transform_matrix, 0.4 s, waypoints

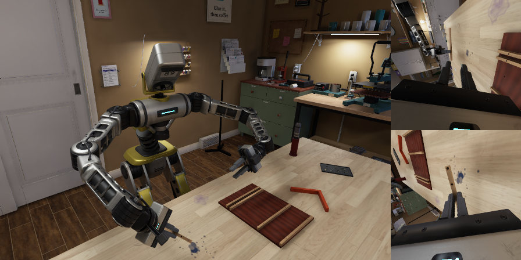R 544 -283 103, 0 67 -74, 22 -72 -65, 7. L 497 54 169, -2 -94 -34, 34 31 -89, 24. Base. Camera 1043 -615 679, -71 60 -36, 64 77 0
right matrix: 0.976 0.218 -0.005 0.544 0.164 -0.724 0.670 -0.283 0.142 -0.655 -0.742 0.103; gripper: 0.007
left matrix: -0.941 0.337 -0.020 0.497 0.131 0.310 -0.942 0.054 -0.311 -0.889 -0.335 0.169; gripper: 0.024
base: 0.000 0.000 0.000

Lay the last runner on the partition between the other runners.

right matrix: 0.996 0.087 -0.004 0.547 0.032 -0.330 0.943 -0.158 0.081 -0.940 -0.332 0.128; gripper: 0.000
left matrix: -1.000 0.004 0.002 0.526 -0.002 0.006 -1.000 0.010 -0.004 -1.000 -0.006 0.148
